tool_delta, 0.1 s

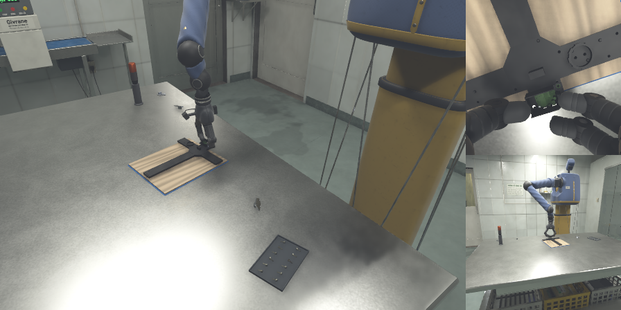R -99 633 1080, 6 100 3, -36 -1 93, 26, tips 0 -26 159, 15 26 160, -15 18 158. Base. Camera 669, 0 54 84, 100 0 0

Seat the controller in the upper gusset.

R500500502500500500485t500505498i500492497m500501500 B500500500
